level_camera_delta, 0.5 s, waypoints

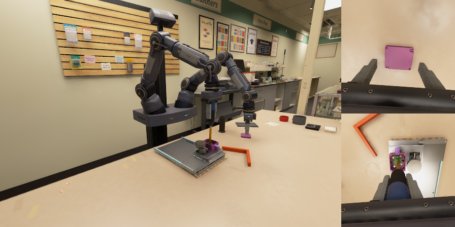R 190 193 716, -1 100 -2, -73 -2 -69, 32. L 482 360 939, 0 100 0, 41 0 91, 85. Base. Camera 1163, -1 24 97, 100 4 0

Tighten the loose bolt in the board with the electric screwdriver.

R497506522503500499490 L500501500 B500500500
